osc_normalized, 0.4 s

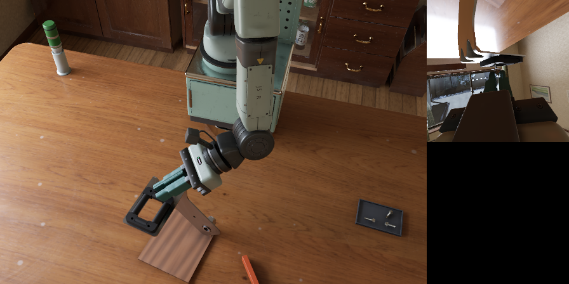R 452 -64 227, 47 -73 -49, 83 56 -4, 11. Camera 923 170 1002, -62 -16 -77, -26 96 1

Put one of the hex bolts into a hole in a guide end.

[-0.025, 0.027, -0.010, -0.264, -0.180, 0.010, 0.99]
